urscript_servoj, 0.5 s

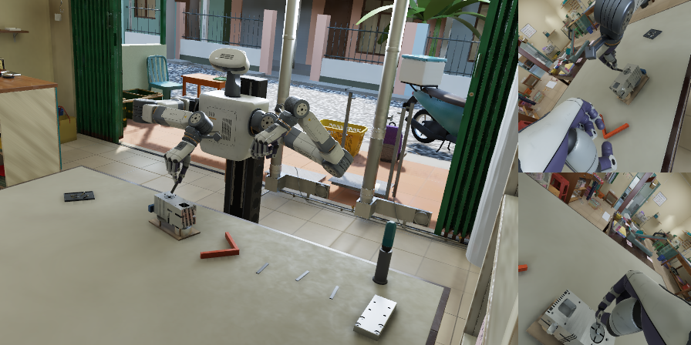R joints 97 -4 -88 81 54 -93 89, 578 133 193, 9 -1 -100, 99 -12 9, 0, tips 16 40 123, 17 53 124, 7 45 63, -10 43 56, -22 42 51. L joints 25 74 18 119 99 -97 -1, 400 371 281, 0 0 -100, -82 58 0, 11, tips 17 -29 106, 17 -65 108, 6 -44 74, -10 -40 66, -22 -38 59. Torso joints 581. Base. Camera 1747 1083 778, -83 -45 -34, -50 86 9
servoj([1.6849, -0.0614, -1.5332, 1.4096, 0.9452, -1.6220, 1.5617]) # right
rq_move(255) # right
set_thumb([0.016, 0.040, 0.123]) # right
set_index([0.017, 0.053, 0.124]) # right
set_middle([0.007, 0.045, 0.063]) # right
set_ring([-0.010, 0.043, 0.056]) # right
set_little([-0.022, 0.042, 0.051]) # right
servoj([0.4309, 1.2957, 0.3056, 2.0826, 1.7341, -1.6955, -0.0162]) # left
rq_move(226) # left
set_thumb([0.017, -0.029, 0.106]) # left
set_index([0.017, -0.065, 0.108]) # left
set_middle([0.006, -0.044, 0.074]) # left
set_ring([-0.010, -0.040, 0.066]) # left
set_little([-0.022, -0.038, 0.059]) # left
set_torso([0.581])
set_base([0.000, 0.000, 0.0000])

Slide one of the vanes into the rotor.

servoj([1.6760, -0.1554, -1.5712, 1.2782, 0.9477, -1.6992, 1.5792]) # right
set_thumb([0.017, 0.049, 0.121]) # right
set_index([0.017, 0.045, 0.121]) # right
set_little([-0.021, 0.041, 0.051]) # right
servoj([0.4303, 1.2948, 0.3096, 2.0844, 1.7347, -1.7013, -0.0170]) # left
rq_move(225) # left
set_thumb([0.017, -0.028, 0.106]) # left
set_little([-0.021, -0.038, 0.059]) # left
set_base([0.000, 0.000, 0.0001])
